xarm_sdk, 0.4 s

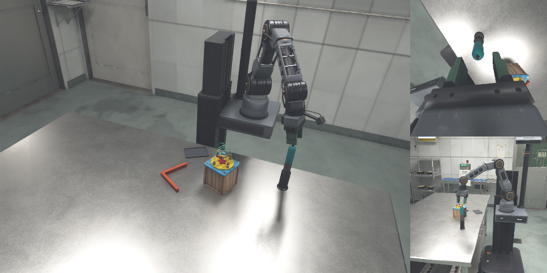R 289 -401 258, 20 -6 -98, -22 -97 2, 52. Base. Camera 269 -1441 872, -27 80 -54, 94 35 5
arm.set_servo_cartesian([289.2, -401.3, 257.7, 178.9, -11.8, -12.8])
arm.set_gripper_position(470)
base.move(0.0, 0.0, 0.0)

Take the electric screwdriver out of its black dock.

arm.set_servo_cartesian([292.2, -399.5, 252.4, 179.5, -12.2, -12.7])
